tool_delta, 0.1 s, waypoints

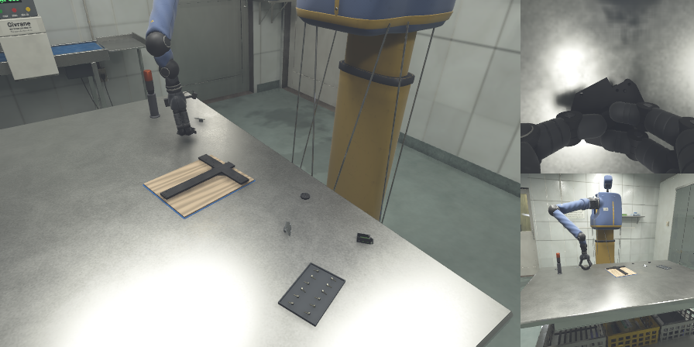R -320 646 1343, 11 99 0, 28 -3 -96, 0, tips 0 -12 158, 15 11 160, -15 4 158. Base. Camera 669, 0 54 84, 100 0 0

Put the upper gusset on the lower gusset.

R500500500t500504498i500493496m500500500
